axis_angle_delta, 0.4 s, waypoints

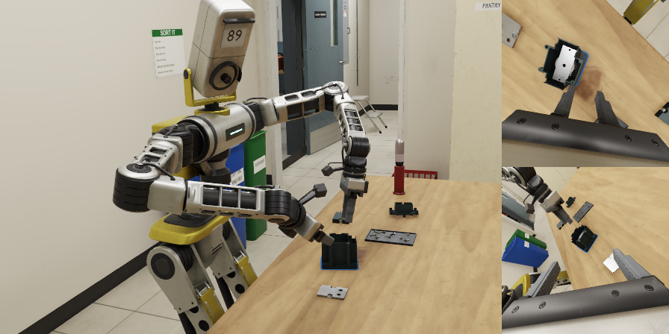R 394 -173 201, 9 84 -53, 84 -35 -42, 99. L 394 138 120, -12 -14 -98, -45 89 -7, 38. Base. Camera 789 -1313 667, -42 87 -25, 90 42 -6

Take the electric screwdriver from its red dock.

right position: 0.0 0.0 0.0
left position: 0.3 7.2 0.7; rotation: -0.33 0.64 0.69 27.2
base: 0.0 0.0 0.0
